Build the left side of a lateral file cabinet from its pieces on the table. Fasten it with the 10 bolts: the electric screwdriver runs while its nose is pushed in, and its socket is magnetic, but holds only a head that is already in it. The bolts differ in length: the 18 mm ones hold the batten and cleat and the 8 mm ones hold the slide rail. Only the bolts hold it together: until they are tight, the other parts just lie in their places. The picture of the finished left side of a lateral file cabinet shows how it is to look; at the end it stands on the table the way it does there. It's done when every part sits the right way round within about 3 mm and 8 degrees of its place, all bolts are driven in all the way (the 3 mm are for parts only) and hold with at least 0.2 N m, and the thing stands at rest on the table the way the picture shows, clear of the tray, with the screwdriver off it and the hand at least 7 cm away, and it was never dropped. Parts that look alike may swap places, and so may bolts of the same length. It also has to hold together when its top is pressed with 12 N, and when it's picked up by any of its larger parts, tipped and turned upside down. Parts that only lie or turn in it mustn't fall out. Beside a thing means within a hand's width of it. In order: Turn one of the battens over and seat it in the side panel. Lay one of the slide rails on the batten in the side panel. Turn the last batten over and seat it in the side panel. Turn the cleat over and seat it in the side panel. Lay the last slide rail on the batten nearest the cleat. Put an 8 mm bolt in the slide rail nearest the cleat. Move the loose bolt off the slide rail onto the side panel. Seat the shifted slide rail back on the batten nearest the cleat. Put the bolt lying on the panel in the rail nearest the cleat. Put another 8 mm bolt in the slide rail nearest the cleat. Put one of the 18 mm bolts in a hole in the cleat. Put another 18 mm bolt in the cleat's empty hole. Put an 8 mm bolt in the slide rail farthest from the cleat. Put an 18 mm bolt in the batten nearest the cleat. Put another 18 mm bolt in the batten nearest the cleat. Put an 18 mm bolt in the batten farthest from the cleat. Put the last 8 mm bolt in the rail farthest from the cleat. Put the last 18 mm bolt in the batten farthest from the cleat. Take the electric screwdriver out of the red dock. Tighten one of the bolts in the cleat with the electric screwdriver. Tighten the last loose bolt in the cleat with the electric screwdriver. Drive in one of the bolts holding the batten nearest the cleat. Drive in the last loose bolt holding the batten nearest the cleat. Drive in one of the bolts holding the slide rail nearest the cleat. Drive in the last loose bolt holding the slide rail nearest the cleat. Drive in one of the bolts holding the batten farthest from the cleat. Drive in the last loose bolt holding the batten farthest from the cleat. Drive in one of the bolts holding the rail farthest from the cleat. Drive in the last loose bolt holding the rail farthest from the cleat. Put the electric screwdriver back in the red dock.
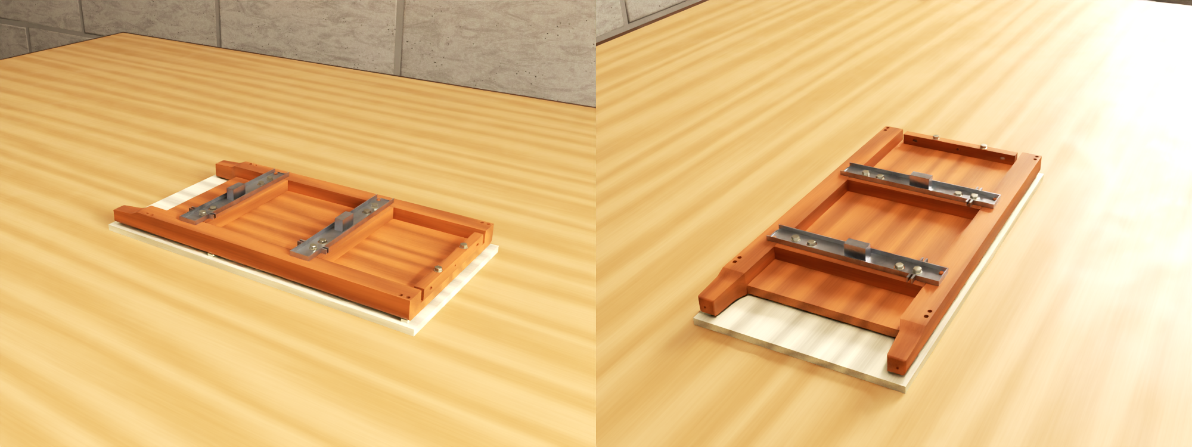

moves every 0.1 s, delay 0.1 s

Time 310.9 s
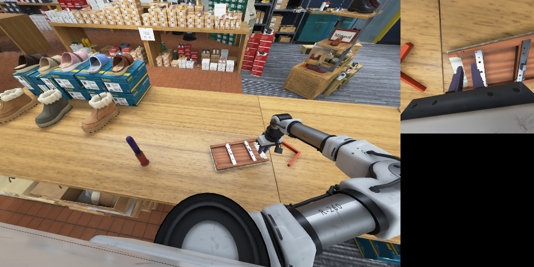C550 R587658349500600499402500481019e591561268 E509550

B501454500
B501453500
B501453500
B502452500
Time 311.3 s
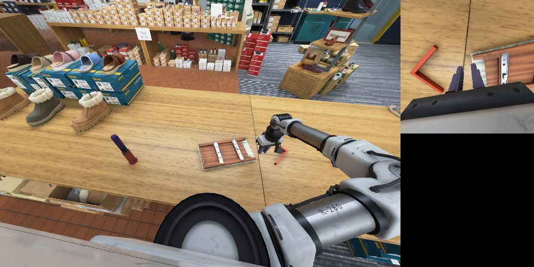C550 R588659348500600499402500481019e591562267 E509550

B502452500
B501451501
B501451501
B501451500
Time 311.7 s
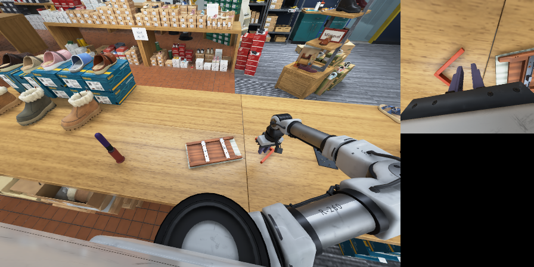C549 R588660350500600499402500481019e591562268 E509550

B501452500
B501453500
B502453501
B502454500
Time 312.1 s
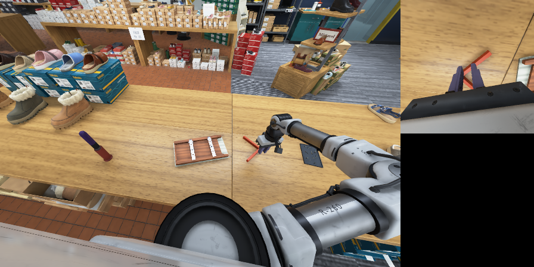C550 R588658348500600499402500480019e592561267 E509550

B501454500
B501455500
B501457501
B501459501
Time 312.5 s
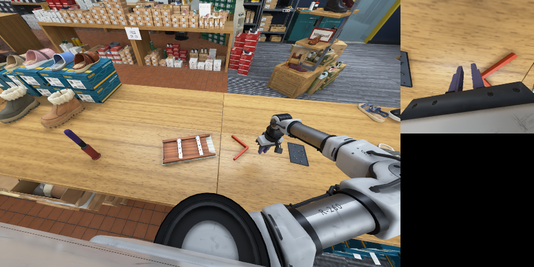C550 R587659346500600499402500480019e592561265 E509550

B501460500
B501462500
B501464500
B501466500
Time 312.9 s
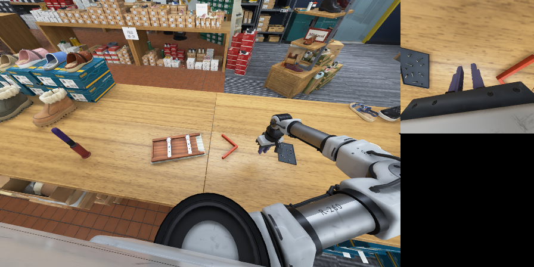C550 R587660348500600499402500480019e591563266 E509550

B501467500
B501470500
B501472500
B501475500
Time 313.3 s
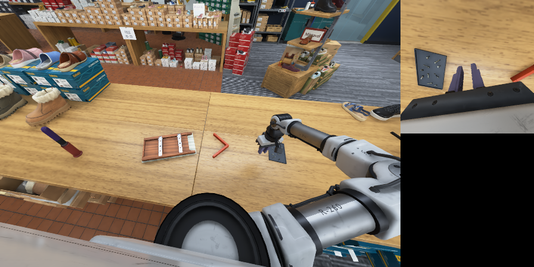C550 R586658350500600499402500480019e591561269 E509550

B500477501
B500480501
B500483500
B501486500
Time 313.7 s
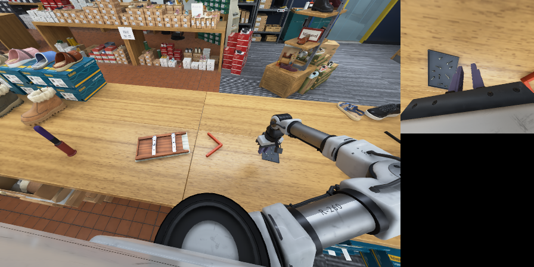C550 R586655349500600499402500480019e591558268 E509550

B500489500
B500491500
B500494500
hold
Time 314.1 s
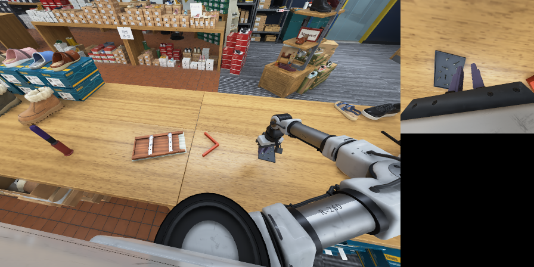C551 R588660348500600499402500478019e594562267 E509550

hold
hold
hold
hold
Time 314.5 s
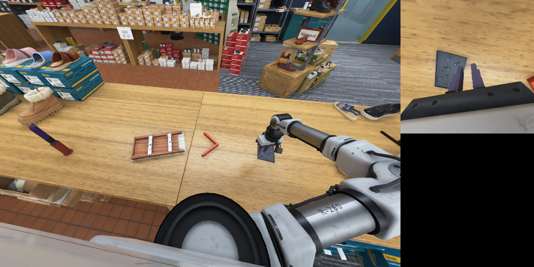C550 R584660349500600499402500480019e589563268 E509550

hold
hold
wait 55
R501499500
R504497500500503500500
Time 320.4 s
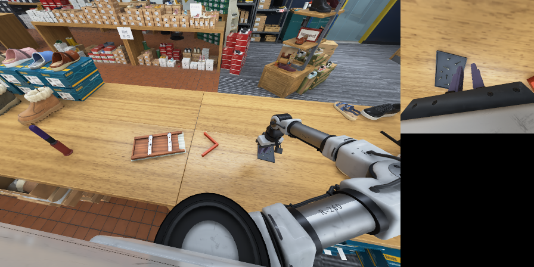C550 R584660350500600499402500480019e589563268 E509550

R509493501500506500492
R516487502500511500500
R523482502501516500500
R526480503501518500500
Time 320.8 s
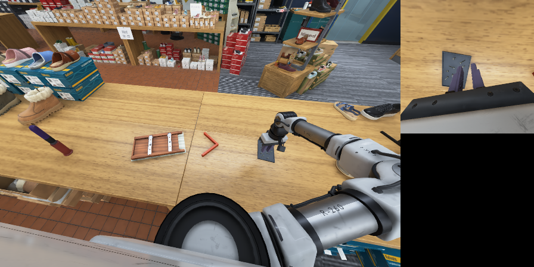C550 R588657350500600499401500489019e588562268 E509550

R524481503500517500500
R518487502500513500500
R512493502500509500500
R506497501
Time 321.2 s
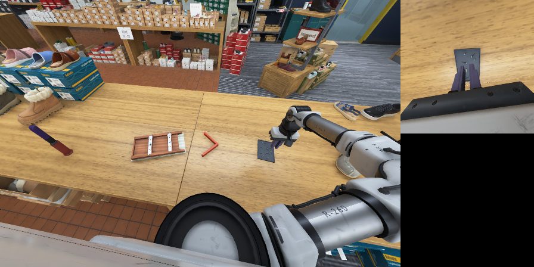C550 R597650351500600500401500512011e588559267 E509550

hold
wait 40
R501500500500501500500
R501502500500504500500
R500505500500508500500
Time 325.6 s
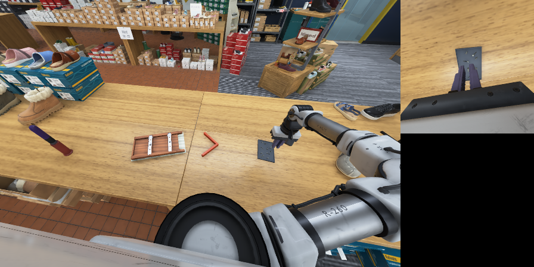C550 R599649351500600500401500516011e588559267 E509550

R500509500499515501500
R501512500499521502500
R503515500498527502500
R503516500498530502500
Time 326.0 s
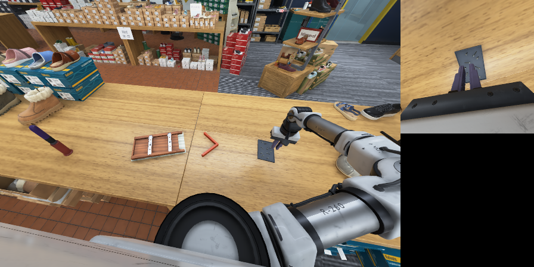C550 R599652351499600499406499535011e588560268 E509550

R503516500498531502500
R503516500498530502500
R503515499497528501500
R503513500497524501500
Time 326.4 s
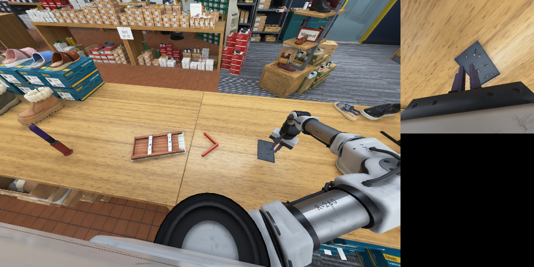C550 R600659351495600497429498571011e588564271 E509550

R501509500498518501500
R501506500499512501500
hold
hold
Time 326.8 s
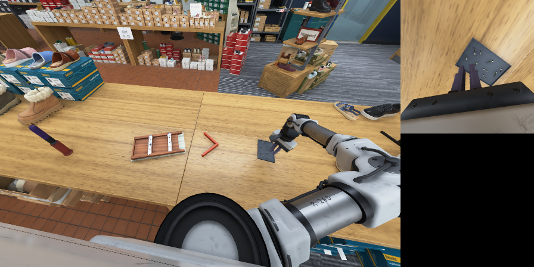C550 R601663351493600496450500587011e588566273 E509550

hold
R500500499
hold
hold
hold
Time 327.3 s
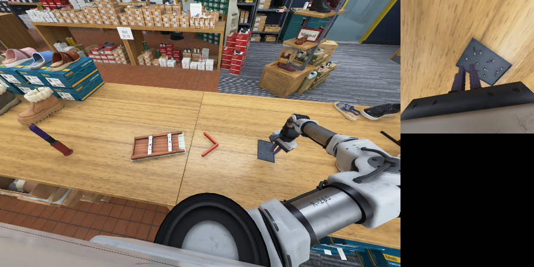C550 R601663351492600496452500588011e588566273 E509550

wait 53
R500506500
R500517500
R500526500
R500528500
R499523500
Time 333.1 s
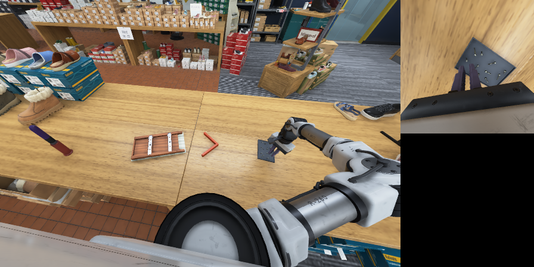C550 R601669351492600496452500588011e588570274 E509550

R500514500
R500507500
R500504500
R499504500
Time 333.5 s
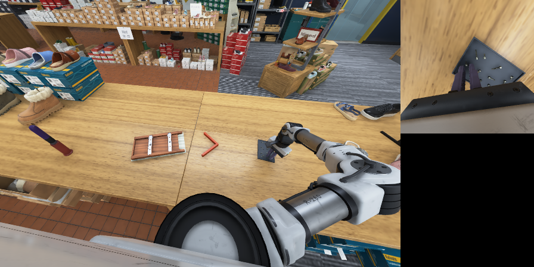C550 R601676351492600496452500588011e588574276 E509550

R500503499
hold
R500501500
hold
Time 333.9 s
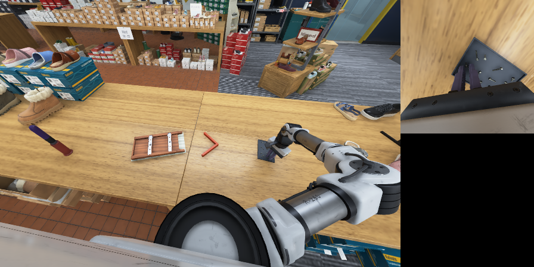C550 R601677351492600496452500588011e588574276 E509550

hold
hold
hold
R500501500500500500489
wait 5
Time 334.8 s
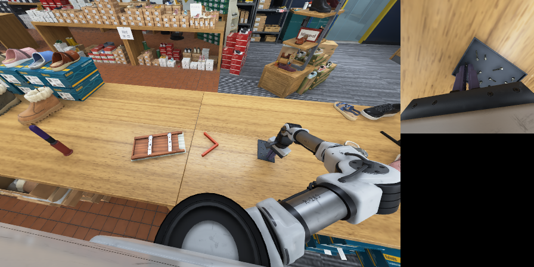C550 R601677351493600496452500588007e588574276 E509550

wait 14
R500500500
R499497500
R497491500
R492482501500497501500
R485476502499493503500
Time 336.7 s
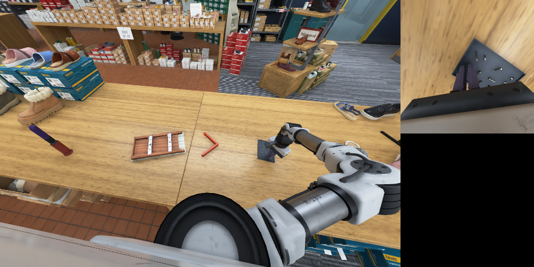C550 R600676351492600496452500588006e588573275 E509550

R474473505499487505500
R464473508500483507500
R455478509501479509500
R450485508501477510500
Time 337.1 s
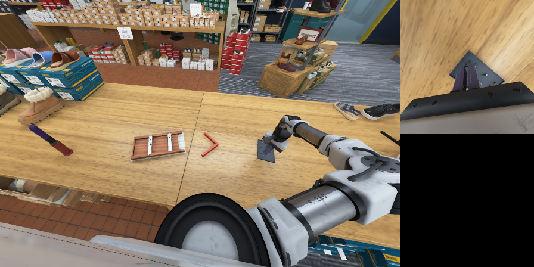C550 R591665352487599494439497579006e587568275 E509550

R447492509501476511500
R446497509502475512500
R446499509503475512500
R446499509505475512500
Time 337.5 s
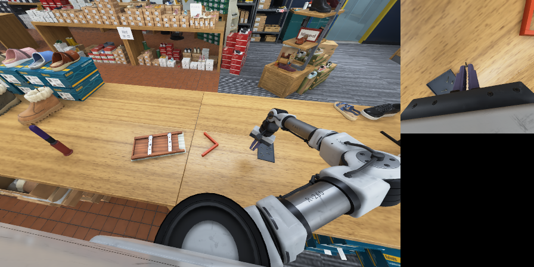C550 R570661356475596490417485554006e586569279 E509550

R445498508505476513500
R444497509506476513500
R444498509507476513500
R444499510508477513500
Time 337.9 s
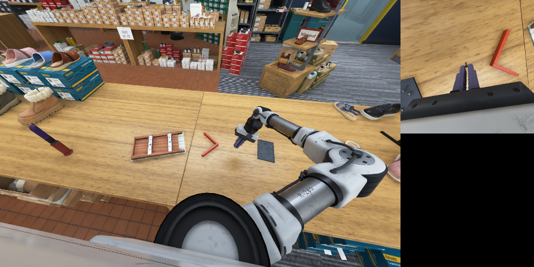C550 R550660359465592486408469525006e585575285 E509550

R445500511508478514500
R445500511509478514500
R445500511510478514500
R445499510510478514500
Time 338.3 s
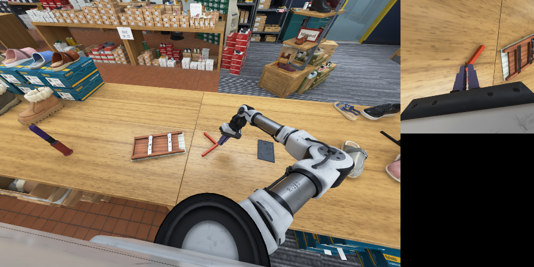C550 R527660364453586482413451491006e581584292 E509550

R446499510511479514500
R446499510512480515500
R446501508512481515500
R445502508513481515500
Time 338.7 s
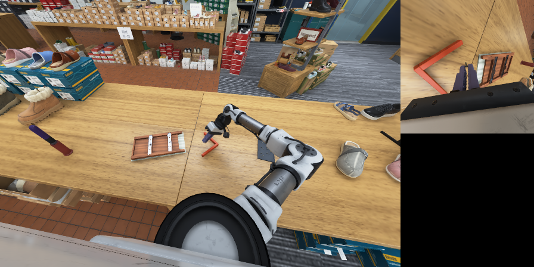C550 R505660368443579478432440458006e574594301 E509550

R444502509514482515500
R443502510514482516500
R443502510515483516500
R444503510516483516500
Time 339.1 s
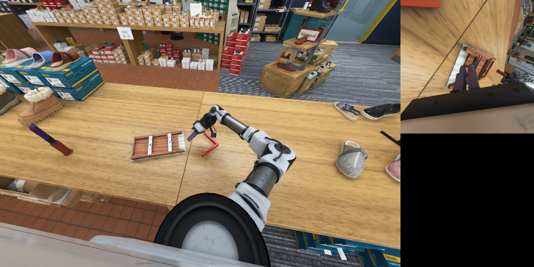C550 R479660372432569475465439429006e563605309 E509550

R445503510516484516500
R445503509516485516500
R443504509517486516500
R443504510518487517500
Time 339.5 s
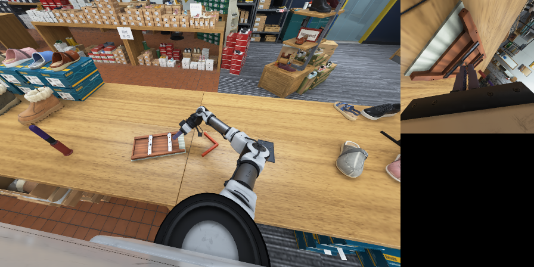C550 R456661376424558471497453412006e549614317 E509550

R443503511518487517500
R446503510518488517500
R449503510518489516500
R455505509516492514500
